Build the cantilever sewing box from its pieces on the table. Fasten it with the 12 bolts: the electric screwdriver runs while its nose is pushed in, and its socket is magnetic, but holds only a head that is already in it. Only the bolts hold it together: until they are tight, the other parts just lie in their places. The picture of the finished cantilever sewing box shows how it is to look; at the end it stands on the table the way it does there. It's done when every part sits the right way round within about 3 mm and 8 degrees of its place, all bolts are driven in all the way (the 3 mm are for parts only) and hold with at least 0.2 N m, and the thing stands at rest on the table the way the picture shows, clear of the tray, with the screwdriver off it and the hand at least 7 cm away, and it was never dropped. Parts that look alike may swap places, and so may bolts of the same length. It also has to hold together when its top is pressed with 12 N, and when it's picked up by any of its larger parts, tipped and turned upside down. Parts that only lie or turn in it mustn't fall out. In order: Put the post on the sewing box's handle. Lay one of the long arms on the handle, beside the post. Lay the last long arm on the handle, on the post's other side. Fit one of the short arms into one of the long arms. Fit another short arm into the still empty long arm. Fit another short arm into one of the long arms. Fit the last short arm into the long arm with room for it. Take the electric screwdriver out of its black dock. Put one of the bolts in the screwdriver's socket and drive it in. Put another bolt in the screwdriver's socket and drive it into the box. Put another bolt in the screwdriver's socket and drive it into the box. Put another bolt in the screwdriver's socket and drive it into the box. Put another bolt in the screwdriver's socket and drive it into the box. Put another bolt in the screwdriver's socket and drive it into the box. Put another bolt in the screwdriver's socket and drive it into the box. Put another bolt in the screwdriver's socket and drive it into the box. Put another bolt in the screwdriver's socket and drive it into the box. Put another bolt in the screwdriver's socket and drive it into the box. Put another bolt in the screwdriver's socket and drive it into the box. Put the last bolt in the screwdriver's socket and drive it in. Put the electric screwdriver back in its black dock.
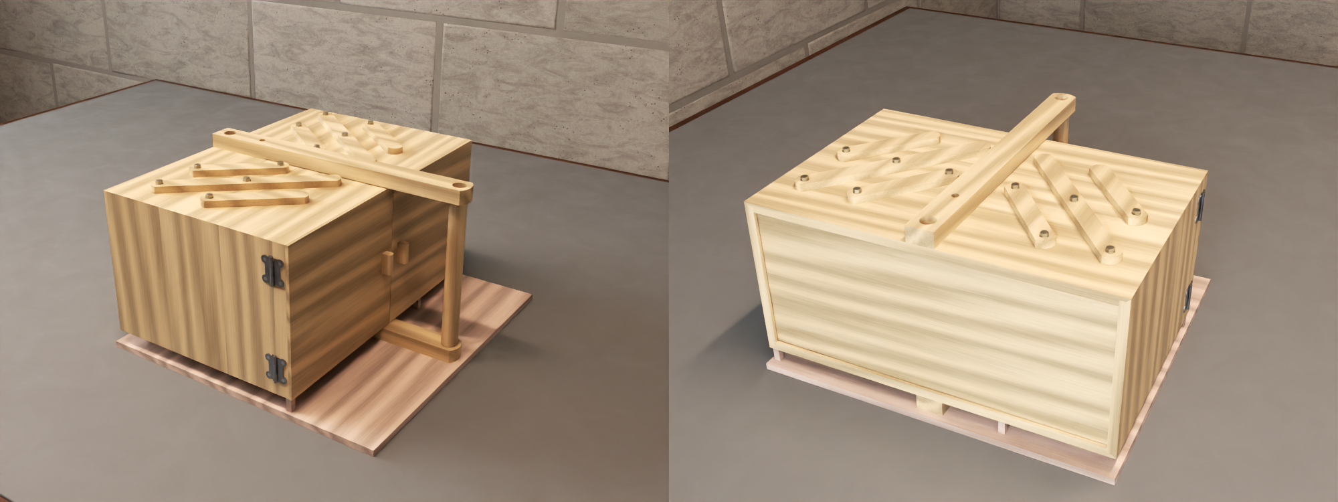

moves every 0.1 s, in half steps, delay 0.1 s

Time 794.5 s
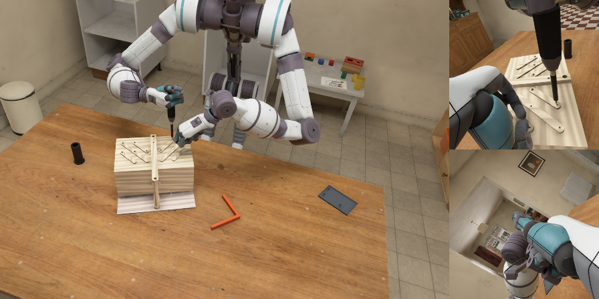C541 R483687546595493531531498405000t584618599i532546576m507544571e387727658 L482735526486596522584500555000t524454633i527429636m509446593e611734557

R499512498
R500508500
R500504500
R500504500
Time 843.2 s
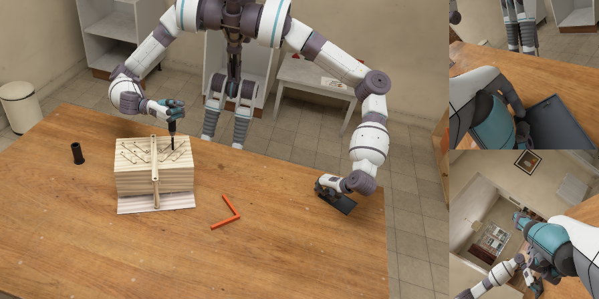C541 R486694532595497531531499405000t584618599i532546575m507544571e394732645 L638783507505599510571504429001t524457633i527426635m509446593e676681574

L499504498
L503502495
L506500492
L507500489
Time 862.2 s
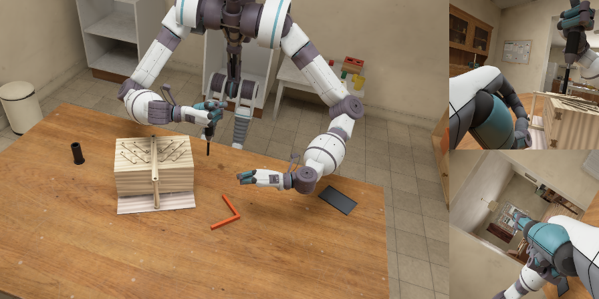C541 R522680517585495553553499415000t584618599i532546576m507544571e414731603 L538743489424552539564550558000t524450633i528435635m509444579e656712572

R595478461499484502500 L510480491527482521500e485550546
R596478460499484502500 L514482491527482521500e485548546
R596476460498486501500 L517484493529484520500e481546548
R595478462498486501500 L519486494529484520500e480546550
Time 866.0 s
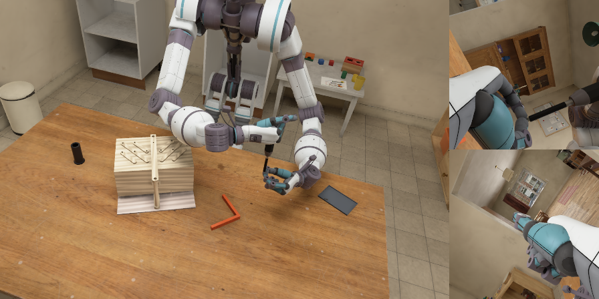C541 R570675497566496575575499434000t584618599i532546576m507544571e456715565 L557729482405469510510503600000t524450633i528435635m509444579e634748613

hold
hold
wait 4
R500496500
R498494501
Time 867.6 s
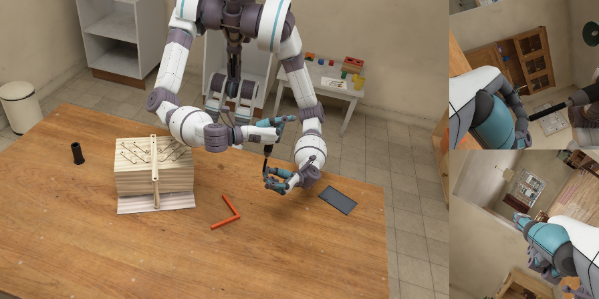C541 R569675497566496575575499434000t584618599i532546575m507544571e454714564 L557729482405469510510503600000t524450633i528435635m509444579e634748613

R507502504
R506500505
hold
hold
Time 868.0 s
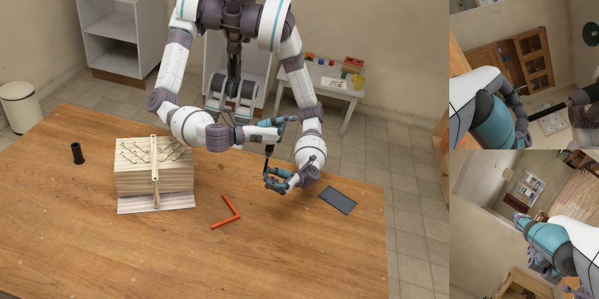C541 R570675497566496575575499434000t584618599i532546576m507544571e454714564 L557729481405469510510503600000t524450633i528435635m509444579e634748613

R500500500
hold
hold
hold
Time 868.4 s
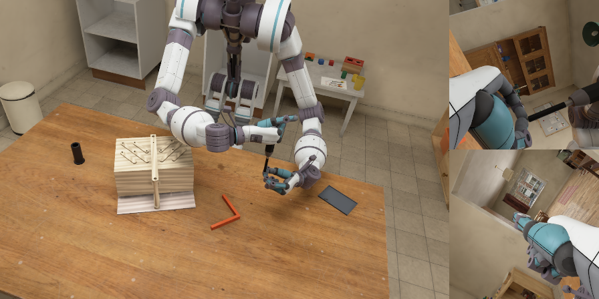C541 R570675497566496575575499434000t584618599i532546576m507544571e454714564 L557729482405469510510503600000t524450633i528435635m509444579e634748613

L501498502501500498500
L501496502503500491500
L501496502506500486500
L502496501507500483500
R502498499498506501500 L502498501508500485500
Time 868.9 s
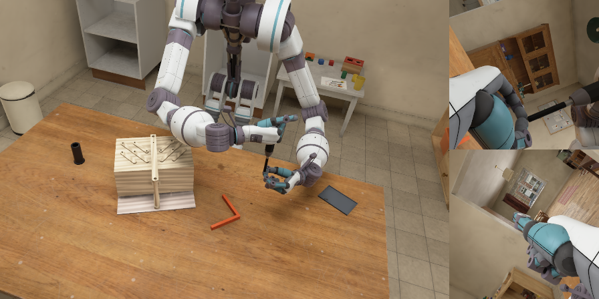C541 R570675497566496575575499434000t584618599i532546576m507544571e454714564 L557729482404474509510500600000t524450633i528435635m509444579e639745613

R509498495498520501500 L502498501507500488500
R512498492500534500500 L501500502503500491500
R514500491500540500500
R514498490498542501500e461522531
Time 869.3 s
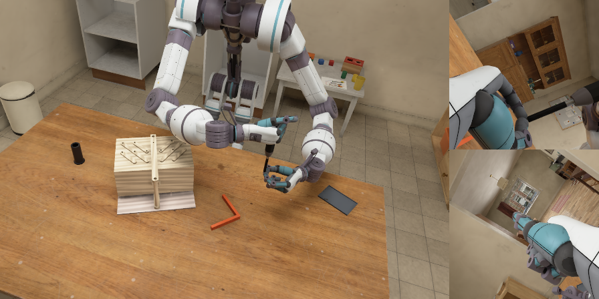C541 R572675496575496567567500425000t584618599i532546576m507544571e451717567 L558729482402482508509495599000t525450633i528435635m509444579e647739612

R515500487498542501500
R511498488499536498500e464506517
R507498496499522498500
hold
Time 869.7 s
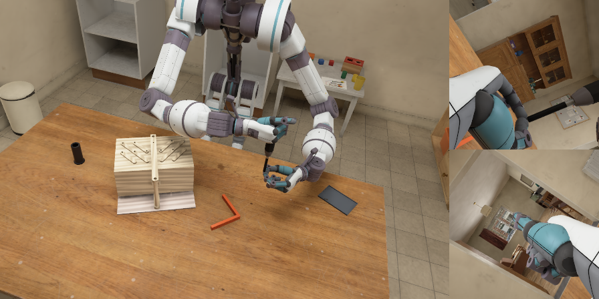C541 R575675492590496544544499410000t584618599i532546576m507544571e444721572 L558729482402483508509495599000t524450633i528435635m509444579e647738612

hold
hold
hold
hold
R499500502501494502500 L500500500502500499500
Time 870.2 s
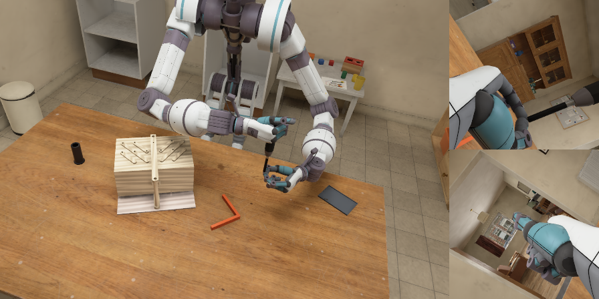C541 R575675492591496540540499409000t584618599i532546576m507544571e443721573 L558729482402483508509495599000t524450633i528435636m509444579e647738612

R495500506501478502500 L500500500504500499500
R492500509500466500500 L500498500503500497500
R489500512500460500500 L502498499503500495500
R486500515500458500500 L502498499503500495500
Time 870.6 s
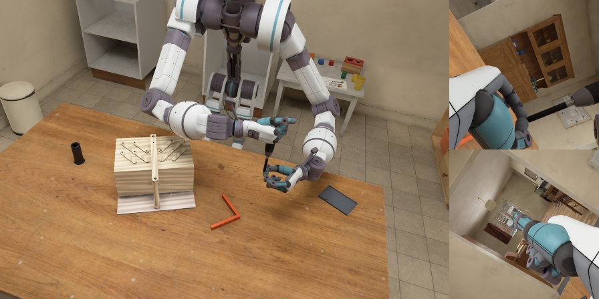C541 R574676494584496554554499416000t584618599i532546576m507544571e447720571 L558729482402484508509493599000t524450633i528435635m509444579e649737612

R483498514500458500500 L501496502503500495500
R483498512498458501500 L499498502503500495500
R482498510498456501500t497501499e526446454
R482500510498456501500e515428447
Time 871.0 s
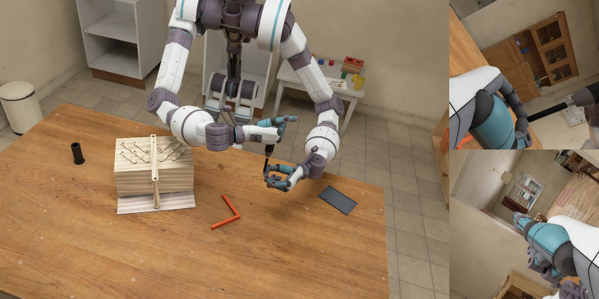C541 R570675498565496576576499435000t583618599i532546575m507544571e454715565 L558729482401487508509490599000t524450633i528435635m509444579e652734611

R480502508500456500500t496502499e511418446
R480500508498458501500t494503499e520412448 L500498500
R481502506498458501500t493503499e530410449
R482500503498464501500t494503499e533420457 L501498502501500498500
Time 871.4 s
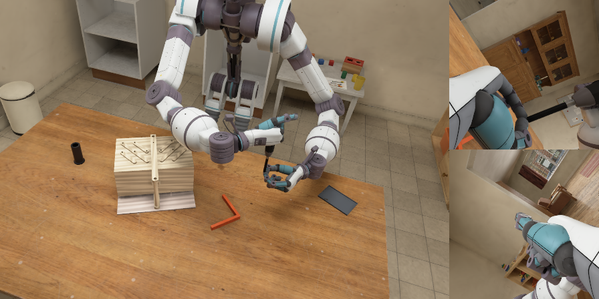C541 R565675500540496591591499460000t577621597i532546575m507544571e456701555 L558729482401487508509490599000t524450633i528435635m509444579e653734611

R490502501501478502500t496502499e521448473 L501498502504500493500
R494498500t497501499e504470486 L502496501503500491500
R496496501e495480491 L501496502503500491500
R496494501e493482492 L499498502504500493500
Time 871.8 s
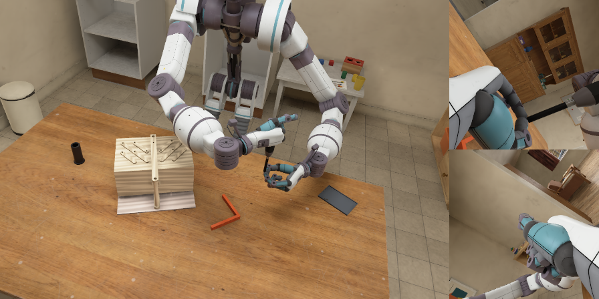C541 R562675501528496596596500472000t572623596i532546575m507544571e460689549 L558729482401491508509488599000t524450633i528434636m509444579e656730610

R498488501e491480492
R500482500e491476492
R500476500e489474491
R501474502t499500500
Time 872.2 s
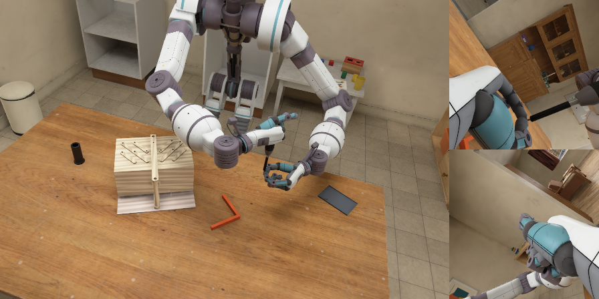C541 R562673500528495596596500472000t571623596i532546575m507544571e458686548 L558729482400494507508486599000t525450633i528434636m509444579e660727609

R501484502496500499500 Lt500498499i501504498
hold
Li501504498
Lt500497499
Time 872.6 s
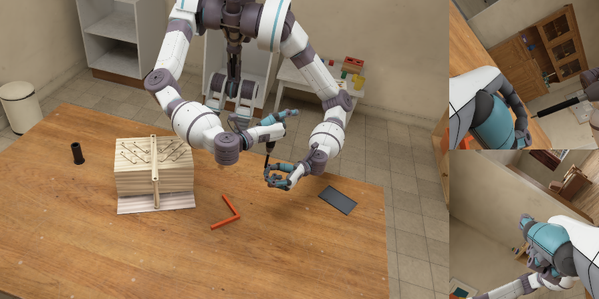C541 R562670501528496596596499472000t570623596i532546575m507544571e457683548 L558729482400494507508486599000t525449632i528436635m509444579e660727609

hold
hold
hold
Lm500501501
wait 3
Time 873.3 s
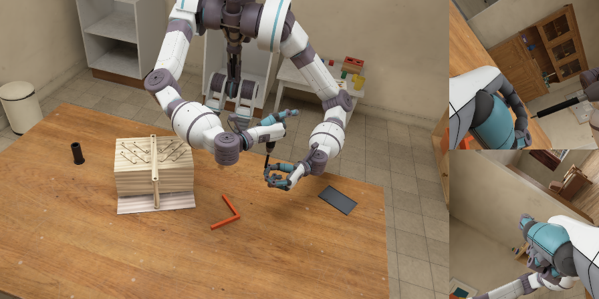C541 R562670501528496596596499472000t570623596i532546575m507544571e457683548 L558729482400494507508486599000t525449632i528436635m509445580e660727609

hold
hold
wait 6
R498498501e497492497
R496496501
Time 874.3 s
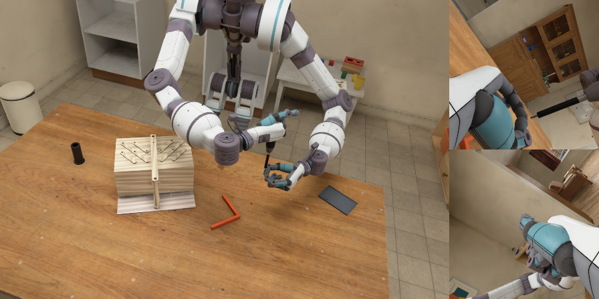C541 R562670501528496596596499472000t570623596i532546575m507544571e457683548 L558729482400494507508486599000t525449632i528436635m509445580e660727609

R493494504e485490498
R483494514501502496500 L495500504498502499500t500499500i500501499m500500503
R468496525502504493500e457544524 L488500508494506495500t500502500i500497499m500500507
R447500537503508491500e441580545 L477500513491510490500t500504501i499494500m499499509
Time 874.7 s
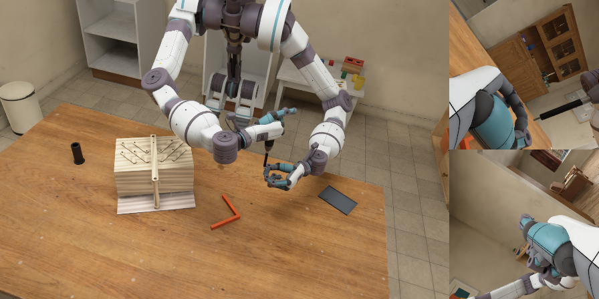C541 R560670502528494596596498471000t570623596i532546575m507544571e454683548 L558729483400495508509487599000t525449632i528435635m509445581e660727609

R430504544505512488500 L466498519485516486500t500505501m499500508
R415508549504514486500 L457498524482520482500m500500506
R410512553503516489500 L450498528479522479500m500500502
R410516555503518491500e403572586 L446500529476524478500m500500502
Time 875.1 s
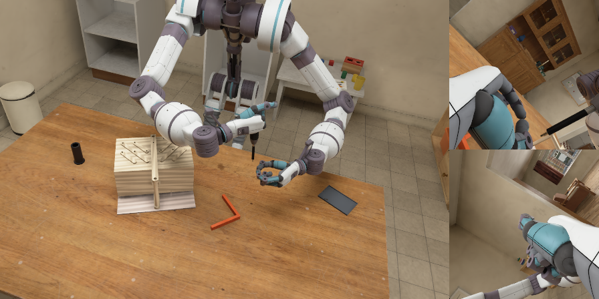C541 R546671512536489593593491463000t570623596i532546575m507544571e439699559 L550730487402507520519496598000t524454633i527430635m509445591e660726605

R410516555502520493500e424588601 L448498528476526478500m500501502
R410518555501522496500e435588608 L448500528478526477500
R410514553499524498500 L449498530478524477500
R410512555501524502500 L447498531478524477500e504474451
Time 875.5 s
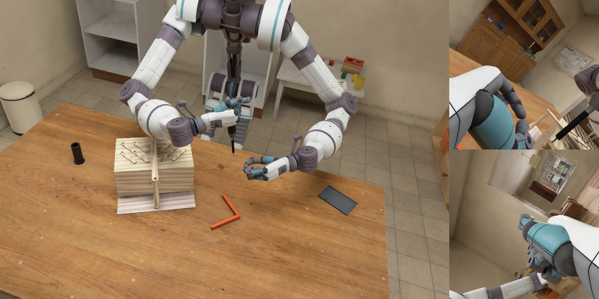C541 R528674522549486586585488449000t570623596i532546575m507544571e422716579 L540730494410526534537507593000t524454633i527430635m509446593e660722596

R411514559499526504500 L443500532476526478500
R415516564500528506500 L443500532476526478500
R416514568500528506500e400496625 L443498532478524477500
R420510573499528511500 L444498534478524477500
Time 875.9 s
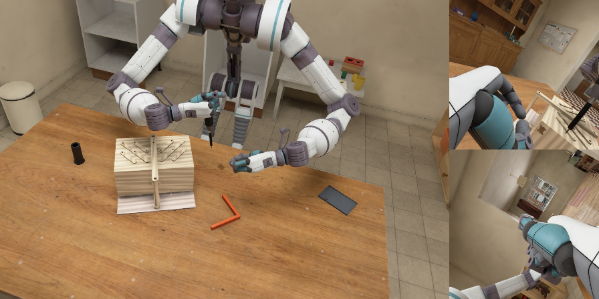C541 R511677534566487574574491433000t570623596i532546575m507544571e402721602 L528731501422546543554515583000t524454633i527430635m509446593e659718586

R425508575500528513500 L445500533476524478500
R436512570500526513500 L446500535476524478500
R447518558499522511500 L448500535478524477500
R462522541499516509500e456468581 L446500535478526477500
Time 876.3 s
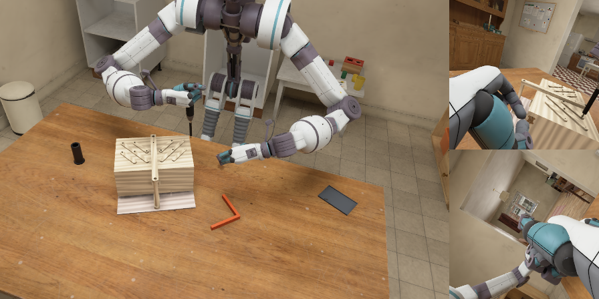C541 R496680548580493560560497420000t570623596i532546575m507544571e383716629 L518732508438564546570517570000t524454633i527430635m509446593e656716576

R477524526500510506500 L445502533478526477500
R489518512499504504500 L445502532476524478500
R497514503 L445502533476524478500
L444500534478524477500
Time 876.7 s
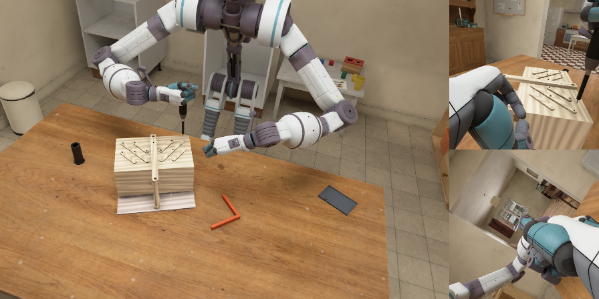C541 R492684553584496554554499416000t570623596i532546575m507544571e376711642 L507734515458580543583515554000t524454633i527430635m509446593e648715565

L442500535478524477500
L442500535476524478500
L444500536477524480500
L449500532480522481500
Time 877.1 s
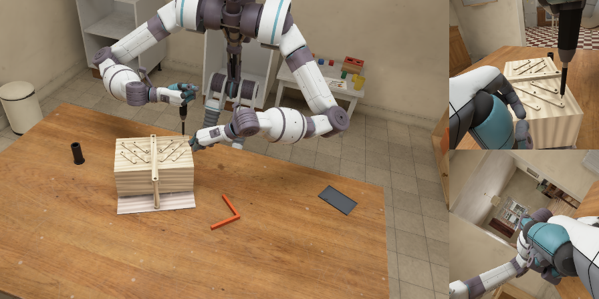C541 R492685553584496554554499416000t570623596i532546575m507544571e377712642 L496734522479591535593508536000t525454633i527430635m509446593e636715554

L456500528482520482500
L469498520488514487500
L479496515491510492500
L492498507
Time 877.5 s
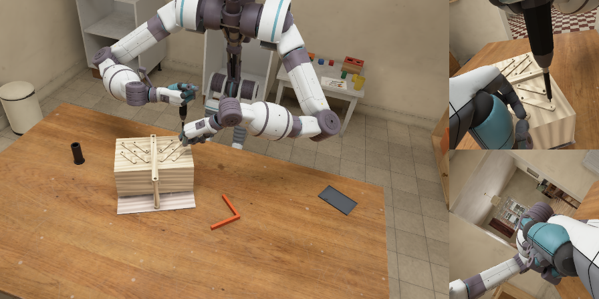C541 R492685553584496554554499416000t570623596i532546575m507544571e377712642 L489735527493596527597501524000t525454633i527430635m509446593e624715546

L497498503498502499500
hold
hold
hold
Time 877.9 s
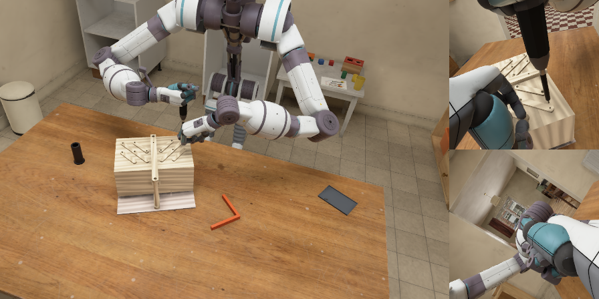C541 R492685553584496554554499416000t570623596i532546575m507544571e377712642 L488734527494597525597500523000t525454633i527430635m509446593e622715544

hold
hold
hold
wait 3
R500500500
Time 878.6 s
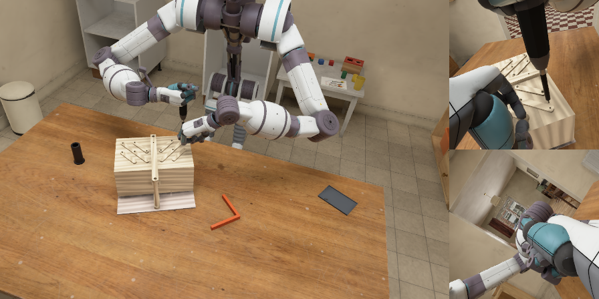C541 R492685553584496554554499416000t570623596i532546575m507544571e377712642 L488734527494597525597500523000t525454633i527430635m509446593e623715544

R500502500
R500506500
R500512500
R500518500
R500518500
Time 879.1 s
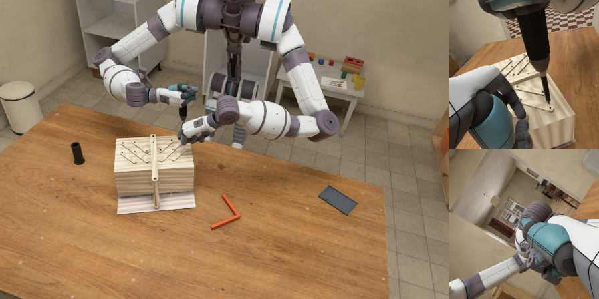C541 R492686553584496554554499416000t570623596i532546575m507544571e377712642 L488734527494597525597500523000t525454633i527430635m509446593e623715544

R501516502
R501512502
R500508500
R500504500
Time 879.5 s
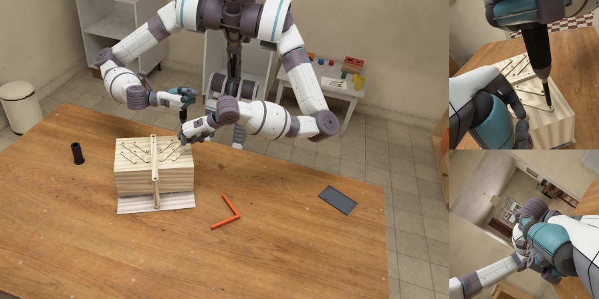C541 R492690553584496554554499416000t570623596i532546575m507544571e378714643 L488734527494597525597500523000t525454633i527430635m509446593e623715544

hold
R501502502
R500500500499500502500
hold
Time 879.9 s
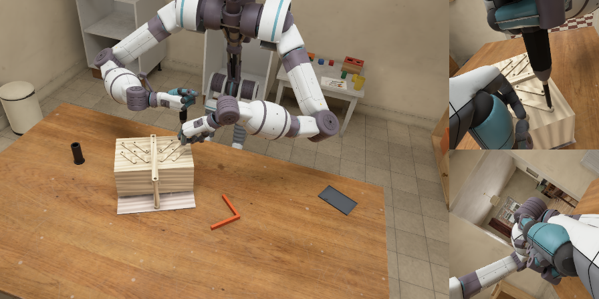C541 R492691553584496554554499416000t570623596i532546575m507544571e378714644 L488734527494597525597500523000t525454633i527430635m509446593e623715544

R500498500
hold
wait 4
R500502500
R500504500
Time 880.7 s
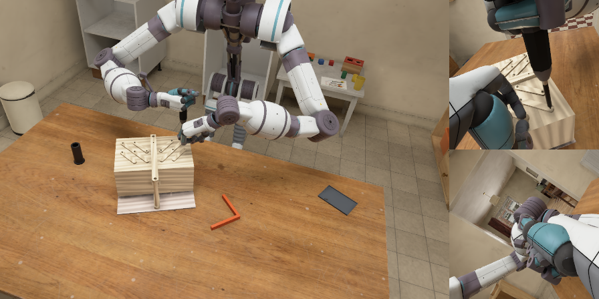C541 R492691553584496554554499416000t570623596i532546575m507544571e378714643 L488734527494597525597500523000t525454633i527430635m509446593e623715544

R500506500
R500506500
R500506500
R500508500
